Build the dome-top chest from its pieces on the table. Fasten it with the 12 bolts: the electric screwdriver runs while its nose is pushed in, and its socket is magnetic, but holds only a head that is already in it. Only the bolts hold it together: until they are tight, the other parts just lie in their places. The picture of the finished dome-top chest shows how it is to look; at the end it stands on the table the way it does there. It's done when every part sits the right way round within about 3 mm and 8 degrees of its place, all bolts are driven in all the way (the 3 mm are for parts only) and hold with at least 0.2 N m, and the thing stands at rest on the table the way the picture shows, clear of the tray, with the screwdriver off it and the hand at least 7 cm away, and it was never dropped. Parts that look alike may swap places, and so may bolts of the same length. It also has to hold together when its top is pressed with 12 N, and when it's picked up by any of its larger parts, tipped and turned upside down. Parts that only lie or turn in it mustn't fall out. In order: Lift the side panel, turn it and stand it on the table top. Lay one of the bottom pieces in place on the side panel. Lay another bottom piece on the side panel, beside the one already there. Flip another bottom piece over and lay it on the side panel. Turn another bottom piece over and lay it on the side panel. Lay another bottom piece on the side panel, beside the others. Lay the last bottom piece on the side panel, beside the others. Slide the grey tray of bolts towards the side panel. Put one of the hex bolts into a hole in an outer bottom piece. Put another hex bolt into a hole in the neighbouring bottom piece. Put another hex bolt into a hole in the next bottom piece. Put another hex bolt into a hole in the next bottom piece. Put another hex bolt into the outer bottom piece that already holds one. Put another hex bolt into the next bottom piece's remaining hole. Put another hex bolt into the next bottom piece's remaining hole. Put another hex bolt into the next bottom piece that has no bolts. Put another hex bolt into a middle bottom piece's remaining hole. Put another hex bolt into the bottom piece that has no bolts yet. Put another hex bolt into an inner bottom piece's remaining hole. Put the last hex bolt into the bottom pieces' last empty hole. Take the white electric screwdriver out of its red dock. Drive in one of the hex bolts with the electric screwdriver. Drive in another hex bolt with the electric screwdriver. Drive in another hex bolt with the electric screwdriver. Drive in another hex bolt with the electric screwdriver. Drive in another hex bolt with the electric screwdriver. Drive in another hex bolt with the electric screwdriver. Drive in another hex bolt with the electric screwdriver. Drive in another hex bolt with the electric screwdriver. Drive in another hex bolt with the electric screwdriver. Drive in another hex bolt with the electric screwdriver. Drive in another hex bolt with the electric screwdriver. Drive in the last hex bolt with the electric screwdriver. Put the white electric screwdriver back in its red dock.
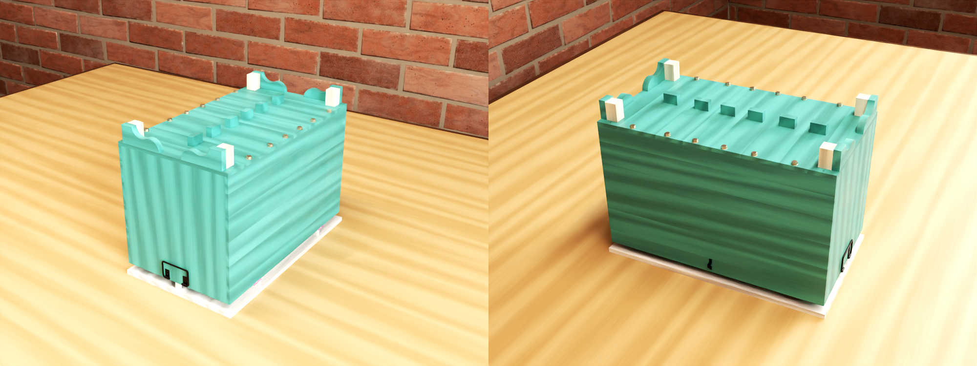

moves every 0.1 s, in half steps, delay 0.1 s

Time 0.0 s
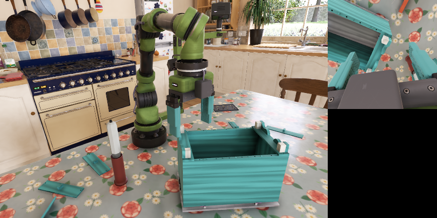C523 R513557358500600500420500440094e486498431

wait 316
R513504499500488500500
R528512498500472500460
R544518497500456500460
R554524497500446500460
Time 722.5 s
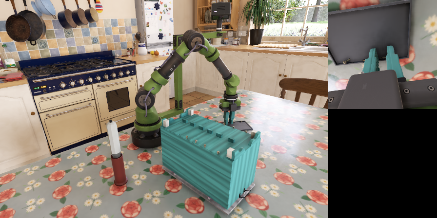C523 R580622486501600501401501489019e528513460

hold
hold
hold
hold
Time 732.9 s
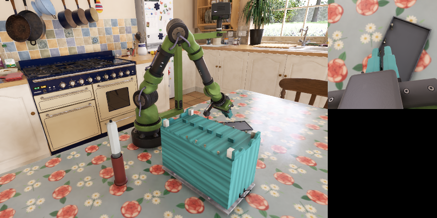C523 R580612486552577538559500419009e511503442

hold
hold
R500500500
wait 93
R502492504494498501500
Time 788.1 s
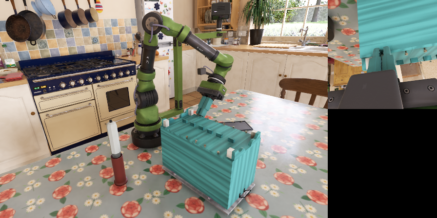C523 R530579421453577458566500425006e490494446

hold
hold
hold
hold
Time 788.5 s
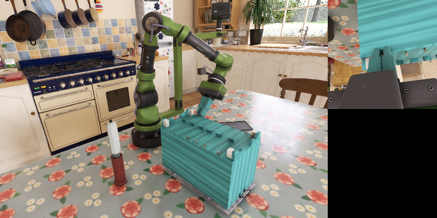C523 R530579421453577458566500425006e490494446

hold
hold
hold
hold
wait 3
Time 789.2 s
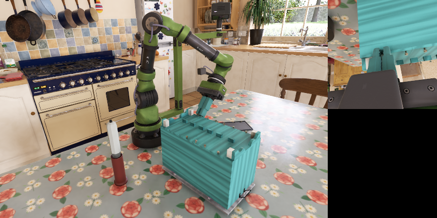C523 R530579421453577458566500425006e490494446

hold
hold
hold
hold
hold
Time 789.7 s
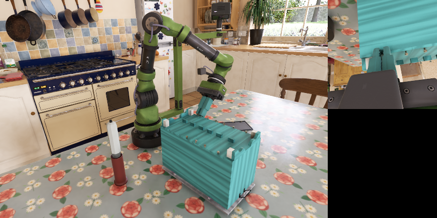C523 R530579421453577458566500425006e490494446

hold
hold
hold
hold
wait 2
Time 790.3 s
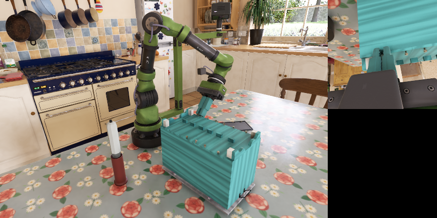C523 R530579421453577458566500425006e490494446

hold
hold
hold
hold
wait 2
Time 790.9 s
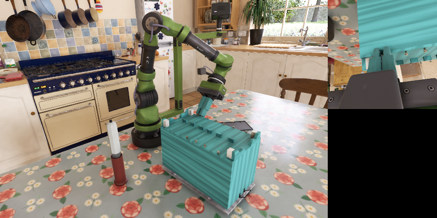C523 R530579421453577458566500425006e490494446

hold
hold
hold
hold
hold
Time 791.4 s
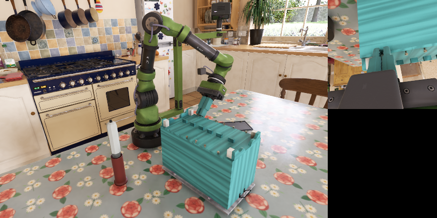C523 R530579421453577458566500425006e490494446

hold
hold
hold
hold
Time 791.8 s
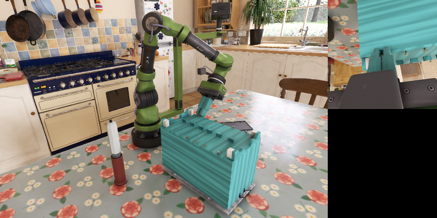C523 R530579421453577458566500425006e490494446

hold
hold
hold
hold
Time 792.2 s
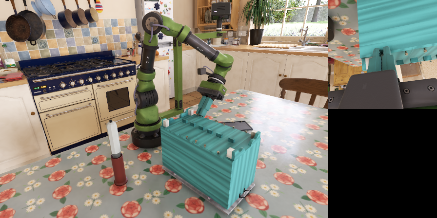C523 R530579421453577458566500425006e490494446

hold
hold
hold
hold
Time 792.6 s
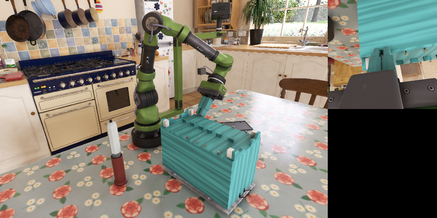C523 R530579421453577458566500425006e490494446

hold
hold
hold
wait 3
R500500500500500500515
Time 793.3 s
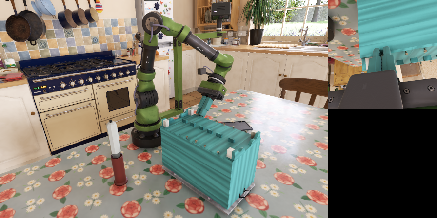C523 R530579421453577458566500425006e490494446

R500500500500500500504
hold
hold
hold
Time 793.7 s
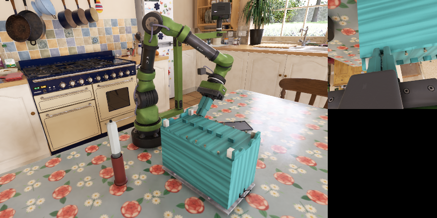C523 R530579421453577458566500425013e490494446

hold
hold
hold
hold
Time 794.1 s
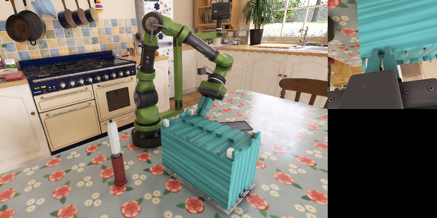C523 R530579421453577458566500425010e490494446

hold
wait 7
R500498500
R505482504
R513460509501498498496
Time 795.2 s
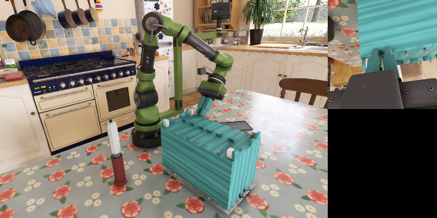C523 R529578421453577458566500425010e490494446

R524446528506494495500
R537442547513490492500
R549462565525484486500
R558492580533478482500
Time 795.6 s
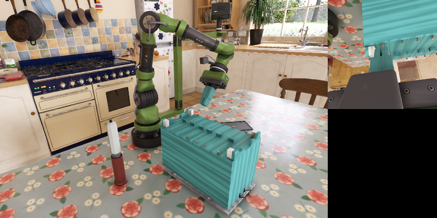C523 R534568427457581460569501428002e487493451

R563518583537474480500
R565532584537474480500e514504478
R565538584536474482500
R565542584535476483500
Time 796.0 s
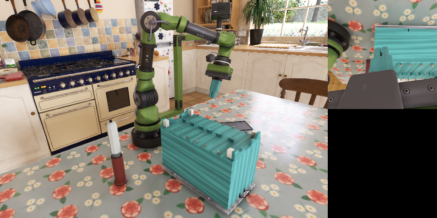C523 R547570445475594476582507443002e488494451

R566546586532476484500
R567548584526478484500
R567550581522478487500
R567552578519480487500
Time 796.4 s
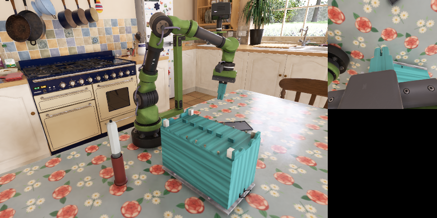C523 R561579463488599494591509460002e498497442

R567552578517482487500
R567554578511482488500
R566558576505482489500
R562562570501484491500
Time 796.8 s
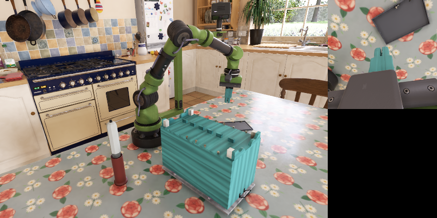C523 R574590480495600505597506475002e515506438

R555568560496486492500
R545574547493486492500
R528568530494490495500
R512556511496494499500
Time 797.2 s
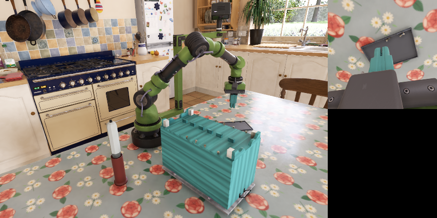C523 R586603493500600502599500486002e531517445

R503532500497498500500e516520499
hold
hold
R500502500
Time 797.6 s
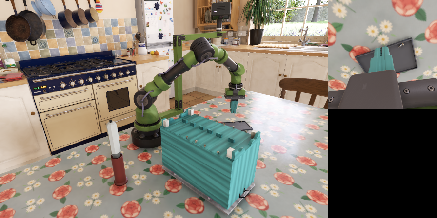C523 R587611495500600500599500488002e535521446

hold
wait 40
R500502500
R500518500
R501534498
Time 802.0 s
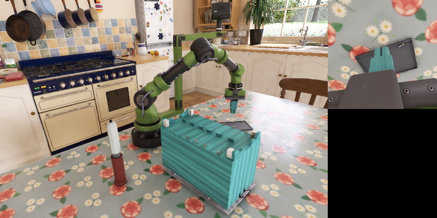C523 R587611495500600500599500488002e535521446

R500542497
R500540497
R501528498
R502516501
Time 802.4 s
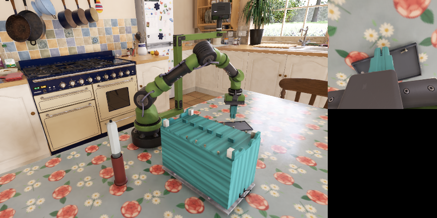C523 R587619494500600500599500488002e538525447

R500510500
R500506500
R500504500
R500502500
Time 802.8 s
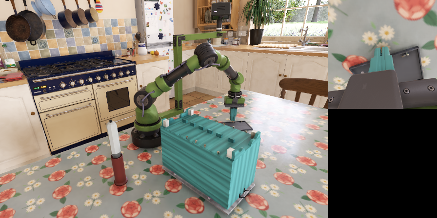C523 R587622494500600500599500488002e539526447

R500502497
R500500493
R498500489
R498498489
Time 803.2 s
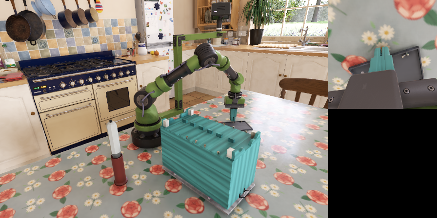C523 R587622494500600500599500488002e539526446

R498498489
R498500486
R498500486
R498500486
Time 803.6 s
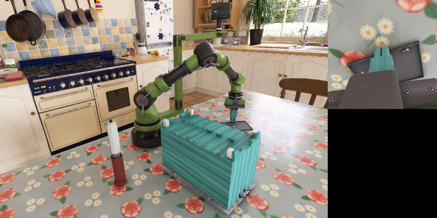C523 R587622491500600500599500488002e538525445

R498500486
R498498489500500500540
R501486496500500500540
R502470501500500500540
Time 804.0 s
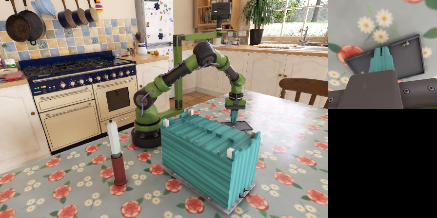C523 R587621488500600500599500488002e536524443

R502454504500500500540
R499446504500500500540
R499452504500500500527
R500466503
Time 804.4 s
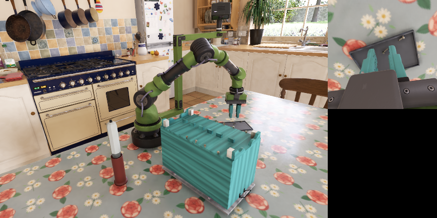C523 R587613489500600500599500489032e534520443

R500482503
hold
hold
R500500500
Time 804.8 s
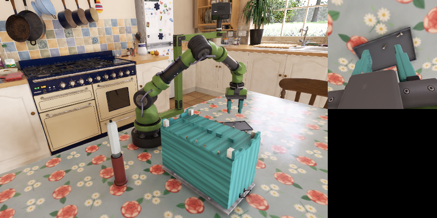C523 R587608489500600500599500488044e532519444

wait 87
R504502501500500500462
R517508507
R529514514
R537520517
R539524518
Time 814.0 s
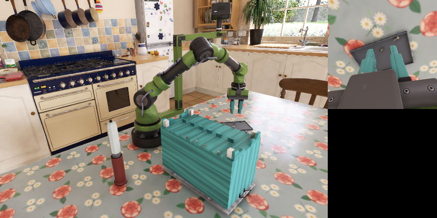C523 R590610491500600500599500488022e535521445

R537528520
R533532516
R520534510
R509534501e514524498
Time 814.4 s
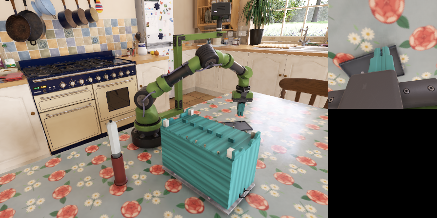C523 R598616495500600500599500488003e541529450

R503524500
R500514500
R500508500
R500506500
